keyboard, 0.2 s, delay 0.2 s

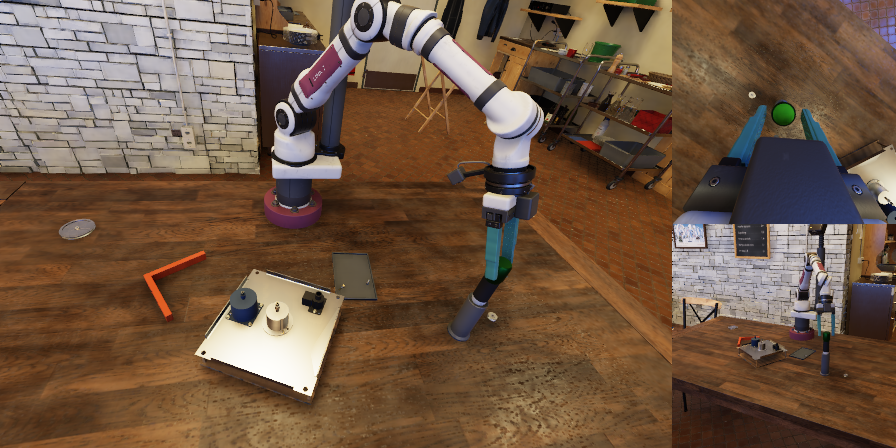R 326 360 375, 23 94 -26, -75 0 -66, 51. Camera 1329, 7 62 78, 99 -11 0

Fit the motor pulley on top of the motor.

> d4 r35 w3 q1
